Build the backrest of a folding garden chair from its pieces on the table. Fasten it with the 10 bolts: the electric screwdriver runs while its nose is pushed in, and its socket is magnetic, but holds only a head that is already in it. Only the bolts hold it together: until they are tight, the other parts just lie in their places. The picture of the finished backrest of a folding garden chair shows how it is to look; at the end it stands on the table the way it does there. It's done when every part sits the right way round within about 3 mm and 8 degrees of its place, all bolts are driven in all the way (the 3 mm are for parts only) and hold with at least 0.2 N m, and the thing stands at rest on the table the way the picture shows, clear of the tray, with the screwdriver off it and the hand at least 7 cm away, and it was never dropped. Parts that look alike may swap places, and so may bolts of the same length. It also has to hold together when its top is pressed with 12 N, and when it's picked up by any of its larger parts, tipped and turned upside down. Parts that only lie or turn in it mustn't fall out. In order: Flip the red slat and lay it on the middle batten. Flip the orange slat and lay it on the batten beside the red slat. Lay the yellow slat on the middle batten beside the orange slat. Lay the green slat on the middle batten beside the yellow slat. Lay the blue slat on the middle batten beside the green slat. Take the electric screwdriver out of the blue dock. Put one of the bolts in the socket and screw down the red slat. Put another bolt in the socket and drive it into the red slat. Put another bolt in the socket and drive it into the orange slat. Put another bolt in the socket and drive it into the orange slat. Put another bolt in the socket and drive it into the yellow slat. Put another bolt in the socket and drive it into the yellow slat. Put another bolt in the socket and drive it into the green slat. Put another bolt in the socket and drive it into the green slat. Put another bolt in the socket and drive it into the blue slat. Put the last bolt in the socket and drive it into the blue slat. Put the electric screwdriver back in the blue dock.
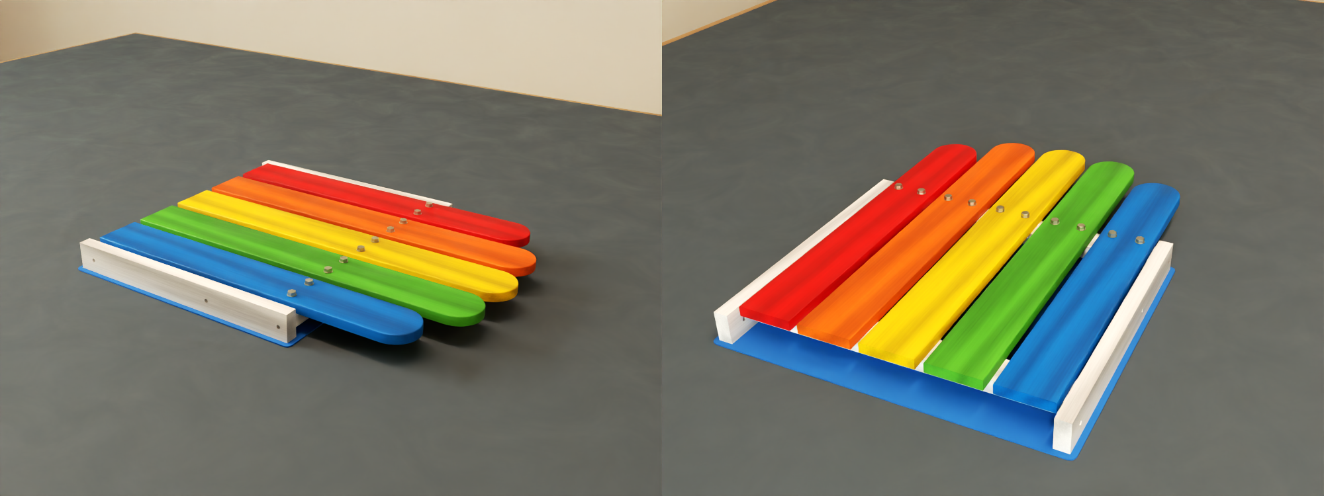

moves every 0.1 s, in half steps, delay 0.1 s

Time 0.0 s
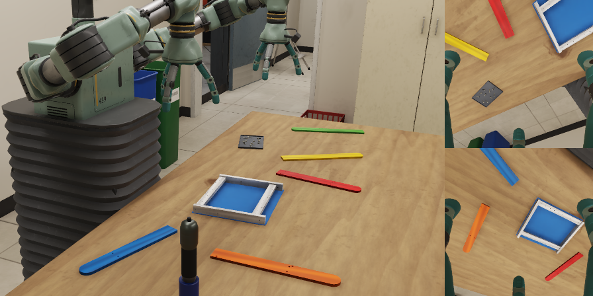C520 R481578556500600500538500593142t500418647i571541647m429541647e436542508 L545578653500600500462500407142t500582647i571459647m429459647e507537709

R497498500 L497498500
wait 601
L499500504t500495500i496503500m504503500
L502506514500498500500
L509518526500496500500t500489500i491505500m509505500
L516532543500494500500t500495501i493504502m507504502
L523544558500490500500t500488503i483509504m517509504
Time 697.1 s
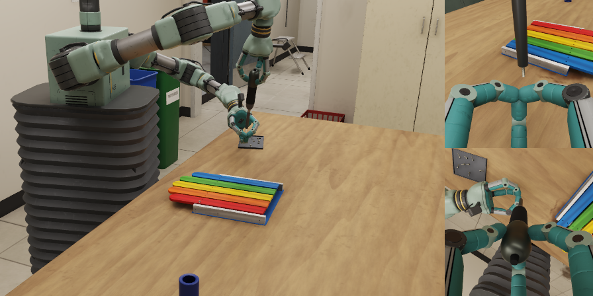C520 R530585657492597525463520409028t500475644i518510643m482510643e483537595 L528640670522536409417458463000t500508633i506496633m493496632e469606776

Rt499515493
Rt499515493
Rt499515493
Rt499515493
Rt499515493
Rt499515493
Rt499515493
Rt499515493
Rt499515493
Rt499515493
Rt499515493 Lt500497498i496503497m503502498
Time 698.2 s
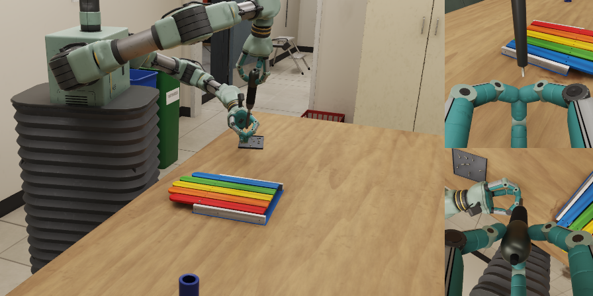C520 R530585657492597525463520409028t500475644i518510643m482510643e483537595 L528640670522536409417458463000t500508633i506496633m493496632e469606776

Rt499515493 L497496505t500493495i491505493m508504494
R496496495t499515493 L494494513t500490493i488507490m511506491
R492496487t499515493 L488490516501500506500t500493495i491506492m508504493
R485494477t499515493 L484486513501500513500t500500498i498501497m503501498
R476492458498500499500t499515493 L479480492502500528500t500509501i507496500m494496501
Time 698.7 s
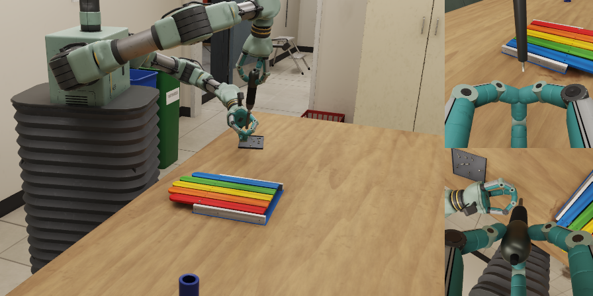C520 R529585656492597525463520409028t500475644i518510643m482510643e483537593 L527639673521536409418455463000t500506632i505497632m493496632e468604778

R468492438t499515493 L473474469503498541500t500504501i504498501m497498501e534460487
R461492416497502498500t499515493 L469470434504498557500t500511502i510494501m491494502
R455494401t499515493 L466470407506496571500t500503500i504498500m497498500
R451496394497502498500t499515493 L465472387510494579500t500510500i510494500m491495500
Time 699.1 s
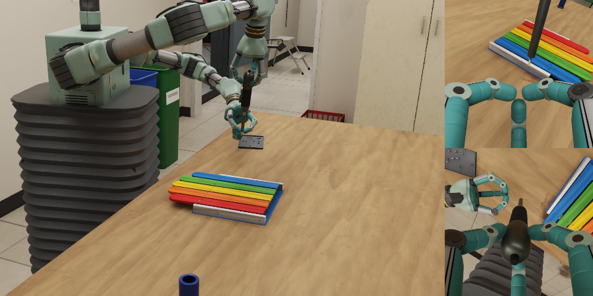C520 R524585643494597523463519409028t500475644i518510643m482510643e479535578 L521635664509543410437433462015t500516633i513493633m487492633e476597774

R447500391t499515493i486492493 L464476381514492581500t500502499i502499500m498499500
R444506392496502499500t499515493 L464482378517490583500t500509500i508495500m491495500e588454391
R443512393496502499500t499515493 L464488378520488583500t500502500i502499500m497499500
R442518395t499515493e442510409 L465496377525486582500t500510500i509495500m491495500
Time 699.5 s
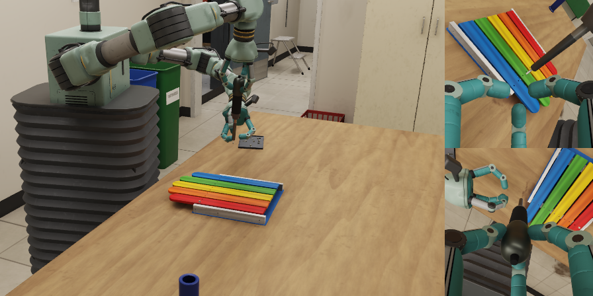C520 R515587623495598521462518409028t500475644i518510643m482510643e469536560 L515632642490551415479415452030t500523633i519489633m480489632e491588756

R442518395497500498500t499515493 L464502378529486580500t500502500i502499500m498499500
R442524395497500498500t499515493 L464510378533486578500t500509501i508495501m492495501
R443532398497502498500t499515493 L464516381535484574500
R446538400496502499500t499515493 L465520384536484570500
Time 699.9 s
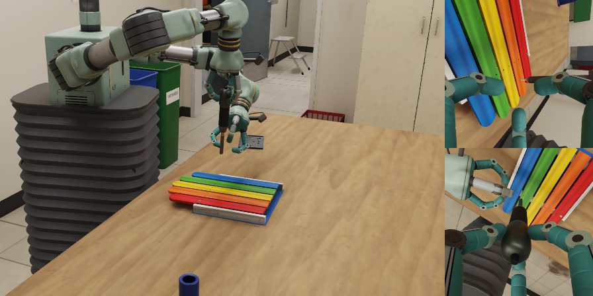C520 R505591604497598520462517409028t500475644i518510643m482510643e457539543 L508634621470557424524427436045t500531634i526485633m474485633e501584730

R448540401t499515493 L466522390535484562500
R452540409496500499500t499515493 L466522400530486551500
R455540419t499515493 L464520413525490537500
R464538437497502498500t499515493 L466518434517494524500
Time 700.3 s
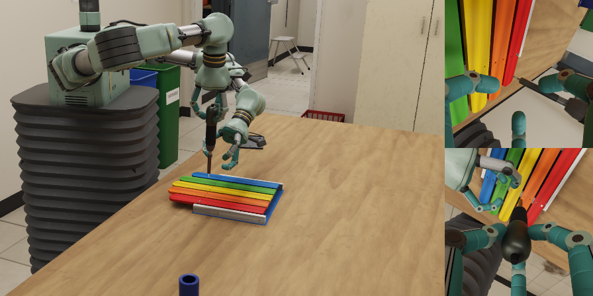C520 R497599589497598518461515409028t500475644i518510643m482510643e447544533 L503638604457559431549451428050t500533634i528484633m472484633e502585711

R472536453t499515493 L470516452511496513500
R483532473t499515493 L478512469
R489526487t499515493 L484506481
R493518495t499515493 L490502493
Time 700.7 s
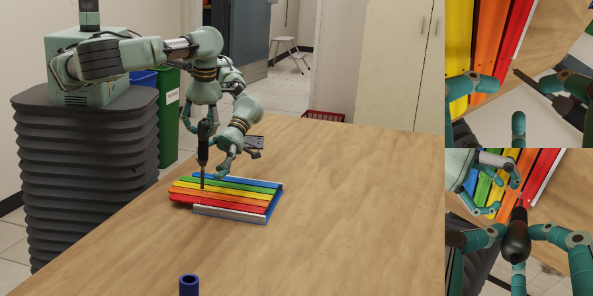C520 R493606580498599517461515409028t500475644i518510643m482510643e439550526 L498641594454559434555461426050t500533634i528484633m472484633e500587697

R497512498t499515493
Rt499515493m516489491 L496498502
Rt499515493i485492492
Rt499515493
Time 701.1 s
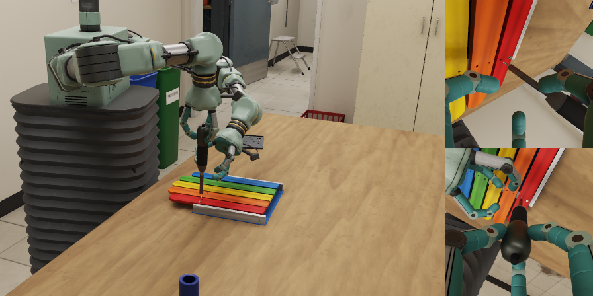C520 R493609579498599517461515409028t500475644i518510643m482510643e438551526 L498641594454559434555461426050t500533634i528484633m472484633e500587697

Rt499515493
Rt499515493m516488490
Rt499515493i486491492
Rt499515493
Rt499515493
